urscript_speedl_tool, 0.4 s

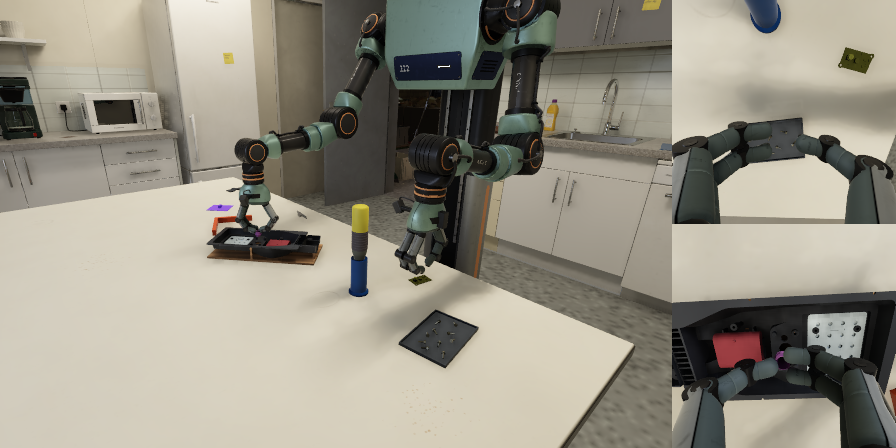R -229 398 1004, 1 100 -2, -99 1 14, 6, tips 0 -14 130, 12 8 131, -12 9 131. L 177 349 678, -1 100 2, 78 -1 63, 22, tips 0 20 130, 12 -19 131, -12 -19 130. Base. Camera 1221, 0 35 94, 100 0 0

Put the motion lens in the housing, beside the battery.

speedl(in_tool([-0.001, 0.003, 0.013, 0.00, -0.02, 0.00]), a=5) # right
rq_move(255) # right
set_thumb([0.000, 0.000, 0.000]) # right
set_index([0.000, 0.000, 0.000]) # right
set_middle([0.000, 0.000, 0.000]) # right
speedl(in_tool([-0.002, -0.001, 0.001, 0.00, 0.00, 0.00]), a=5) # left
rq_move(210) # left
set_thumb([0.000, 0.000, 0.000]) # left
set_index([0.000, 0.000, 0.000]) # left
set_middle([0.000, 0.000, 0.000]) # left
set_base([0.000, 0.000, 0.000])
